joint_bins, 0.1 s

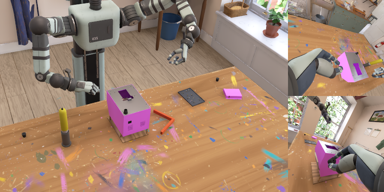R joints 128 28 -16 108 -68 -16 -51, 457 -164 197, -7 61 -79, 64 63 44, 6, tips 13 27 104, 13 54 105, 6 37 56, -8 35 50. L joints 146 52 23 95 3 -42 19, 536 210 339, -19 -90 -39, -89 -1 46, 0, tips 14 -29 102, 14 -49 103, 5 -36 61, -9 -34 54. Torso joints 706. Base. Camera 1664 -603 1218, -67 40 -63, 47 88 7

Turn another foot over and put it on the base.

125 135 144 127 129 131 136 0 128 128 128 128 128 128 128 128 128 128 128 128 122 128 134 136 127 138 141 57 128 128 128 128 128 128 128 128 128 128 128 128 128 128 128 128
